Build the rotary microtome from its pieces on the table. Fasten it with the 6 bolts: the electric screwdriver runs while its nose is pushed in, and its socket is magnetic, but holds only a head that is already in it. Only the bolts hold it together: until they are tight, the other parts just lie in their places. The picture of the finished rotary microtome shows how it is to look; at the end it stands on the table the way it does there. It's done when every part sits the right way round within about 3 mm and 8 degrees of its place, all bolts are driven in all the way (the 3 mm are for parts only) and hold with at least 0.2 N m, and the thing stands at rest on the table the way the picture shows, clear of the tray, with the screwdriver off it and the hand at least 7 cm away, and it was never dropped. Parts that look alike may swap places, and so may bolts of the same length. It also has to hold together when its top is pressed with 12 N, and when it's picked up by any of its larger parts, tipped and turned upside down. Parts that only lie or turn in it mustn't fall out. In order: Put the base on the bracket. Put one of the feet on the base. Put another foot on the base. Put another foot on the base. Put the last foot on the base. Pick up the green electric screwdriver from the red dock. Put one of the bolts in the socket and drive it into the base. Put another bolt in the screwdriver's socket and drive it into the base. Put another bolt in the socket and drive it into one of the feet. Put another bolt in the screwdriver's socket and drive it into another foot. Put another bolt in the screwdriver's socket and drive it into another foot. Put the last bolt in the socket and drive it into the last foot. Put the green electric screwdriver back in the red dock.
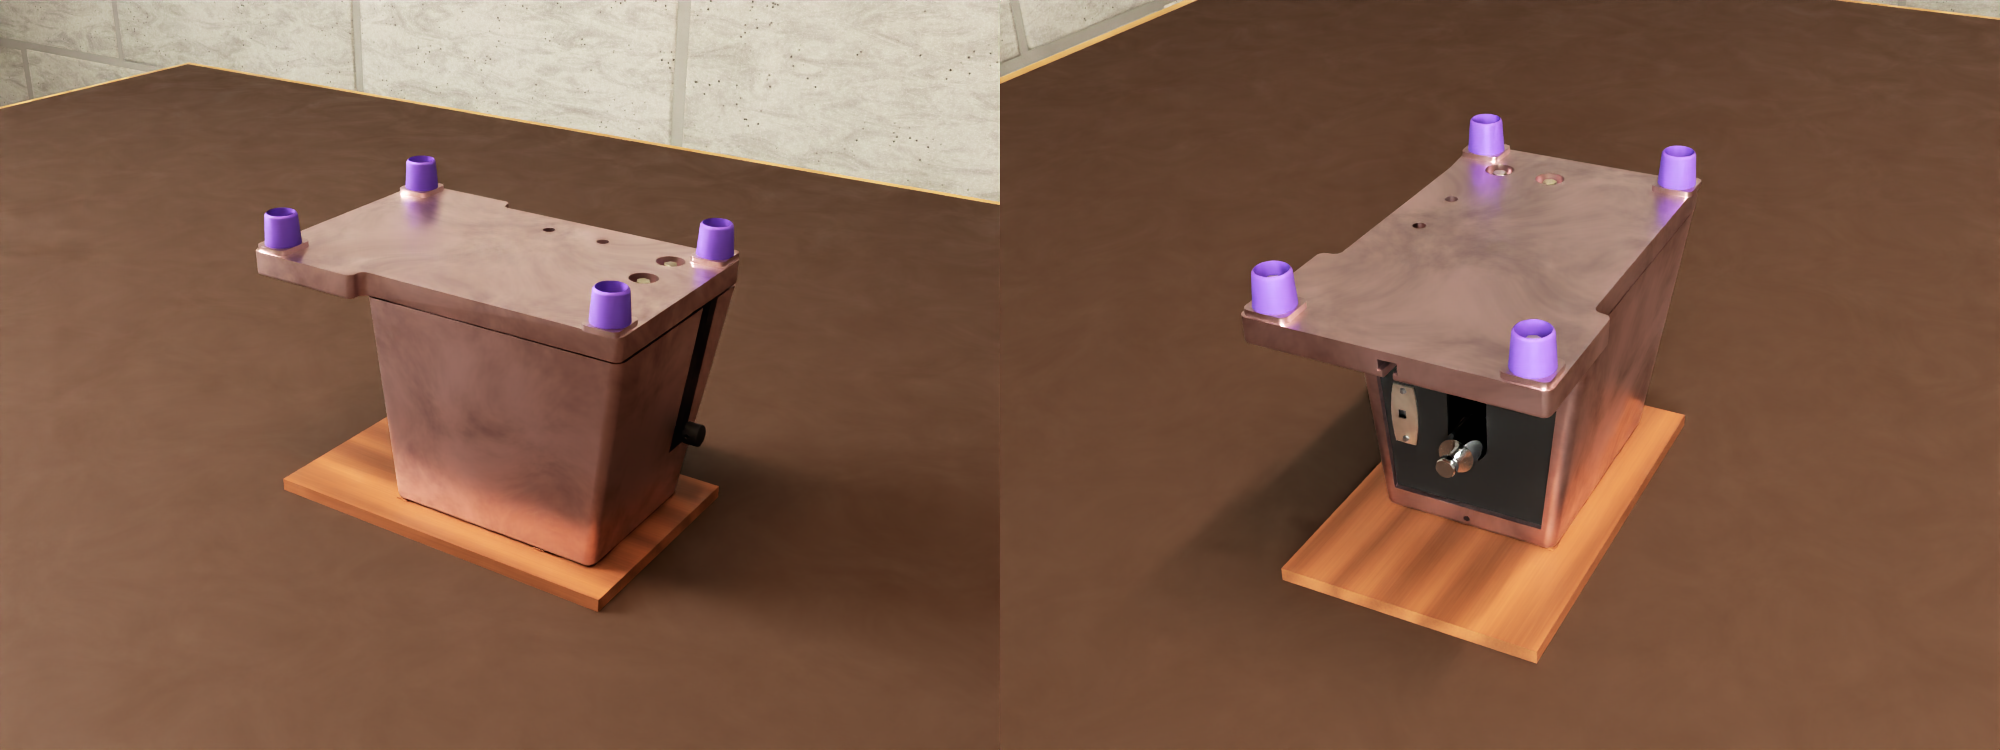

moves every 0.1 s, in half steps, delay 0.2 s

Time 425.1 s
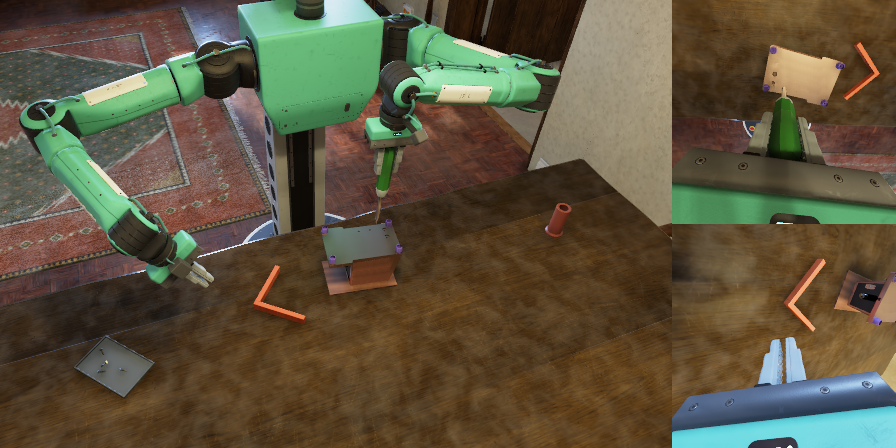C545 R437736441549586514572451549006e349677504 L536694490496600500404496473029e619661530

R425538461524570530500 L506520507e503508503
R426536455520570528500 L501508503
R428538456519572528500 L501504503
R428536456516572529500
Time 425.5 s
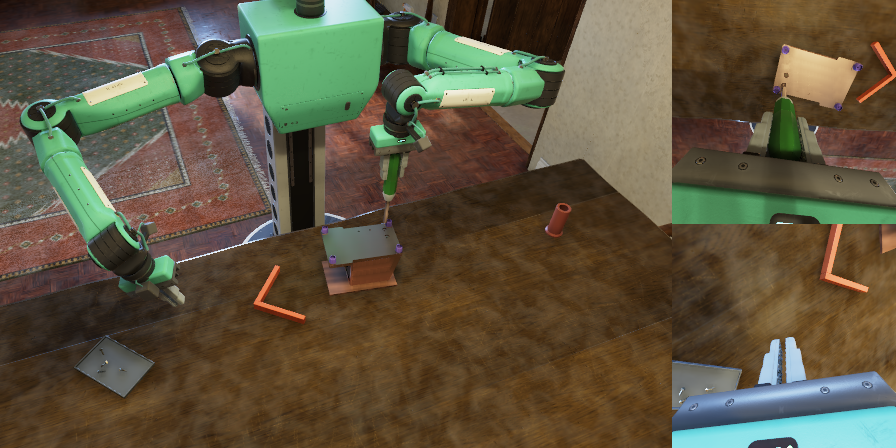C545 R421743432536593511593464498006e349677503 L539699491499600502404499473029e622660533

R427536457514574528500 L501500503
R429536458510574526500e512504481
R428536460507574525500
R427534457505574524500
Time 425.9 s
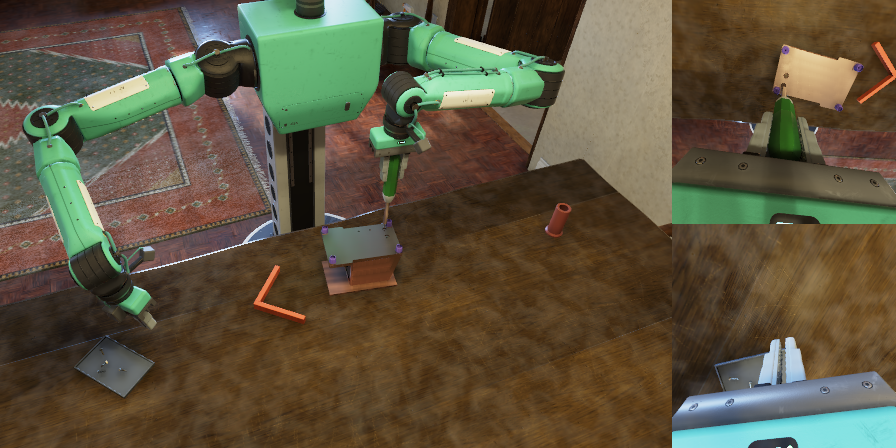C545 R408750423524597507587482453006e351679501 L539700491499600502404499473029e622660533

R428536460503574523500
R434538461500566520500
R438536462499556517500
R454528471499540513500
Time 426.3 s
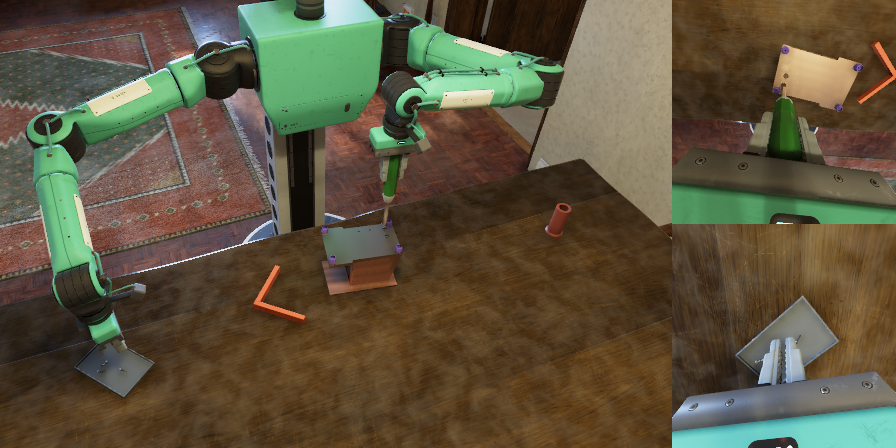C545 R390760413508600502546498411006e354681497 L539700491499600501404499473029e622660533

R473516482497524507500
R488506493498510506500
hold
R501496503
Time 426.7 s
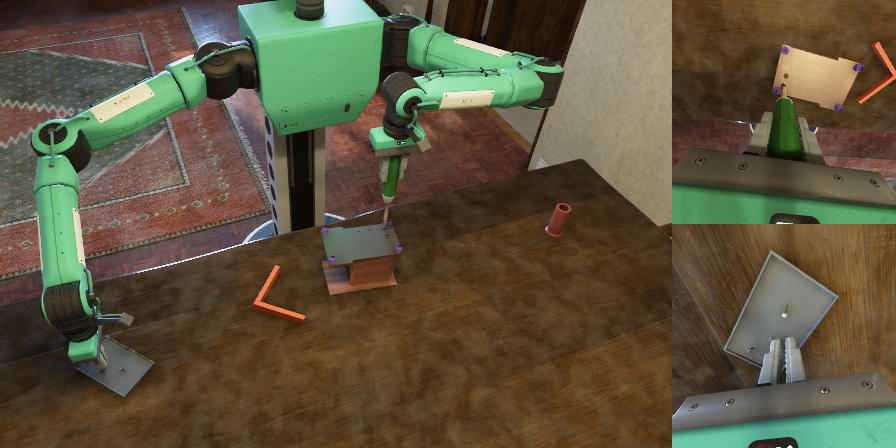C545 R382765407501600501522500403006e357683494 L539700491499600502404499473029e622660533

R501496503498500499500
hold
hold
hold
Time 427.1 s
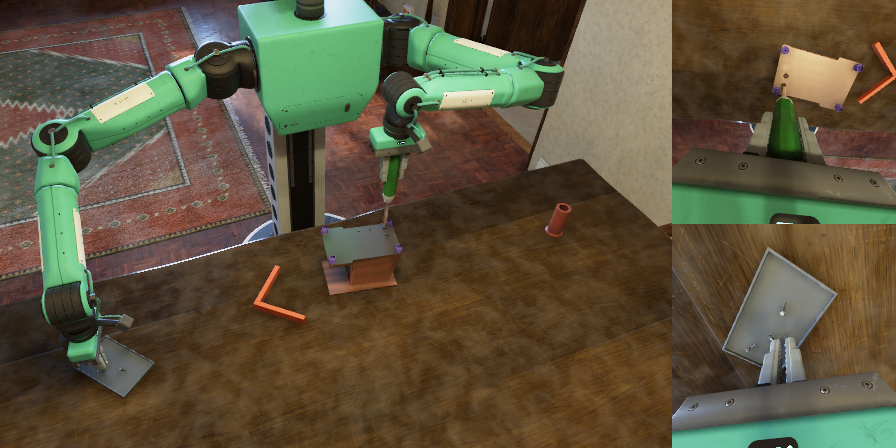C545 R381765407500600500522500402006e357684494 L539700491499600502404499473029e622660533

hold
hold
hold
hold
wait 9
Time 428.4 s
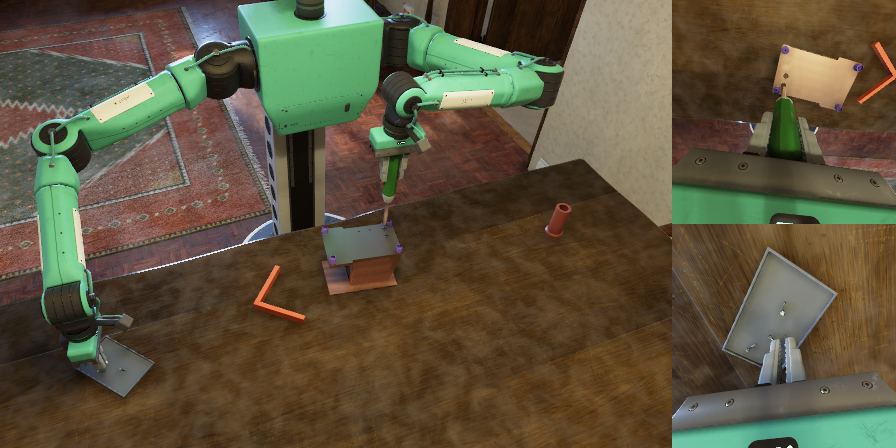C545 R381765407501600500522500402006e357684494 L539700491499600502404499473029e622660533

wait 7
L503498503
L503502503
L504504502
L502506501
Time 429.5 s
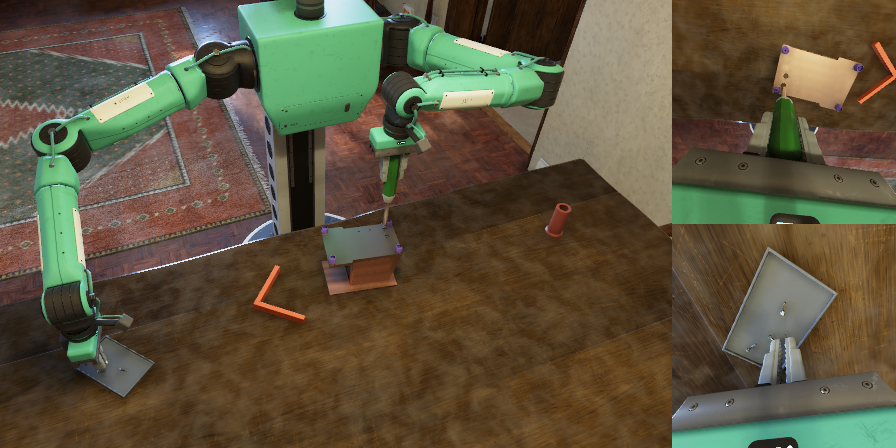C545 R381765407501600500522500402006e357684494 L539700491499600502404499473029e622660533

L502506501
L501506503
L501504503
L501506503
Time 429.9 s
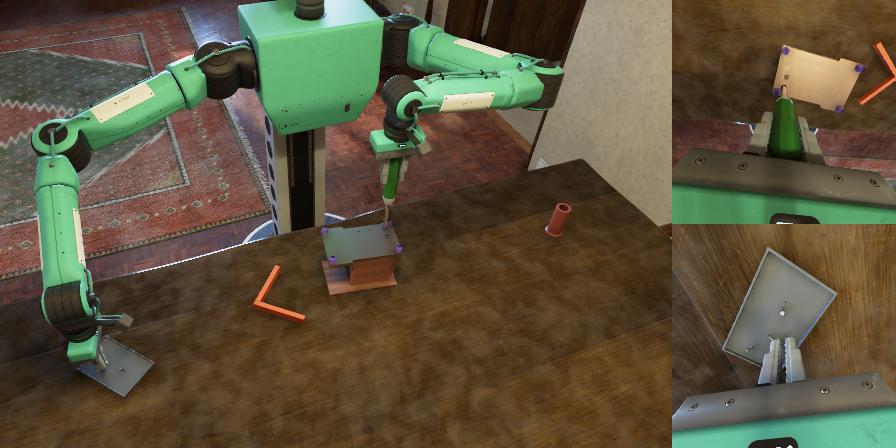C545 R381765407501600500522500402006e357684494 L539702491499600502404499473029e622661533

L501506503
L501496503
hold
hold
